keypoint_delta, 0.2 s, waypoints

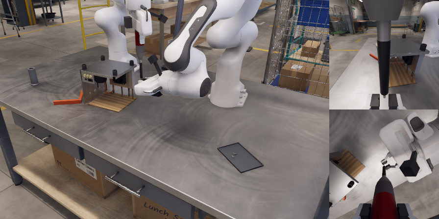R -93 277 1060, 0 100 1, 35 1 -94, 34. L -85 448 1054, -80 16 58, 58 0 81, 12. Camera 1408, 0 48 88, 100 0 0

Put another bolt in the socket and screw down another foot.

R501489500512500468488500532
